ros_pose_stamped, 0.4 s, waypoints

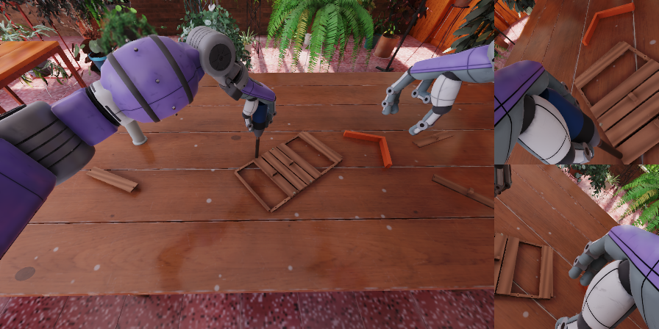R 485 -300 253, 0 0 -100, 98 21 0, 48, tips 15 15 124, 24 78 125, 6 78 125, -10 40 66. L 599 -35 147, 2 2 -100, -50 87 1, 27, tips 15 -26 124, 21 -69 125, 4 -66 124, -12 -64 122. Base. Head -1 50. Camera 183 -1 478, 64 -1 -77, -1 -100 0
right_pose: {position: {x: 0.4848, y: -0.2998, z: 0.2530}, orientation: {x: 0.629, y: 0.777, z: 0.000, w: 0.001}}
right_gripper: {position: 0.0477}
right_thumb: {thumb_x: 0.0151, thumb_y: 0.0153, thumb_z: 0.1241}
right_index: {index_x: 0.0238, index_y: 0.0782, index_z: 0.1251}
right_middle: {middle_x: 0.0064, middle_y: 0.0779, middle_z: 0.1247}
right_ring: {ring_x: -0.0099, ring_y: 0.0402, ring_z: 0.0657}
left_pose: {position: {x: 0.5995, y: -0.0346, z: 0.1471}, orientation: {x: -0.258, y: 0.966, z: 0.006, w: 0.013}}
left_gripper: {position: 0.0266}
left_thumb: {thumb_x: 0.0153, thumb_y: -0.0260, thumb_z: 0.1242}
left_index: {index_x: 0.0209, index_y: -0.0687, index_z: 0.1252}
left_middle: {middle_x: 0.0044, middle_y: -0.0665, middle_z: 0.1238}
left_ring: {ring_x: -0.0123, ring_y: -0.0644, ring_z: 0.1216}
base: {forward: 0.0000, left: 0.0000, turn_left: 0.000}
head: {pan: -0.010, tilt: 0.873}

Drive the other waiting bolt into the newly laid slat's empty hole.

right_pose: {position: {x: 0.4847, y: -0.2998, z: 0.2529}, orientation: {x: 0.629, y: 0.777, z: 0.000, w: 0.001}}
right_gripper: {position: 0.0474}
right_thumb: {thumb_x: 0.0151, thumb_y: 0.0158, thumb_z: 0.1241}
right_index: {index_x: 0.0238, index_y: 0.0784, index_z: 0.1251}
right_ring: {ring_x: -0.0099, ring_y: 0.0399, ring_z: 0.0655}
left_pose: {position: {x: 0.5996, y: -0.0347, z: 0.1430}, orientation: {x: -0.258, y: 0.966, z: 0.006, w: 0.013}}
left_gripper: {position: 0.0118}
left_thumb: {thumb_x: 0.0184, thumb_y: -0.0539, thumb_z: 0.1142}
left_index: {index_x: 0.0199, index_y: -0.0490, index_z: 0.1192}
left_middle: {middle_x: 0.0042, middle_y: -0.0599, middle_z: 0.1207}
left_ring: {ring_x: -0.0123, ring_y: -0.0649, ring_z: 0.1216}
base: {forward: 0.0000, left: 0.0001, turn_left: 0.000}
head: {pan: -0.012, tilt: 0.873}
